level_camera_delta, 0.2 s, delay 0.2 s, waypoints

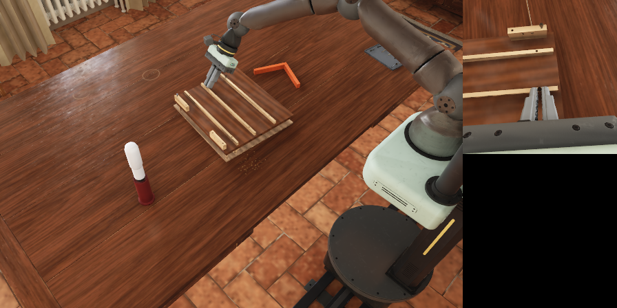R -79 899 1056, -46 82 -33, -60 -1 80, 6. Base. Camera 963, 0 77 63, 100 0 0

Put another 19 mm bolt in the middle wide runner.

R500501500500500500505 B500501500
